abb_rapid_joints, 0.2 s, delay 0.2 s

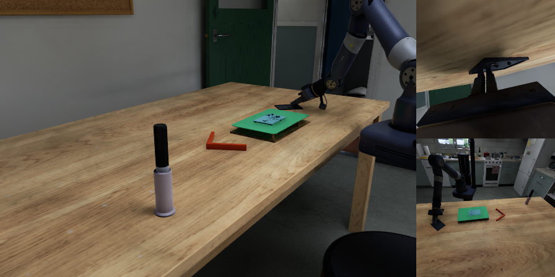R joints 12 55 96 140 30 22, 645 -51 18, 80 16 -58, -20 98 0, 6. Torso joints 430. Base. Camera -494 1226 417, 78 -53 -33, -57 -82 -1
MoveAbsJ [12.1,55.1,96.3,139.8,30.0,22.0], vmax, fine, tool0;
g_MoveTo 6.2;
Set_torso [430.0];
Set_base [0.0,0.0,0.0];

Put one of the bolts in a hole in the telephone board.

MoveAbsJ [12.0,54.6,96.5,139.6,29.7,22.4], vmax, fine, tool0;
g_MoveTo 3.6;
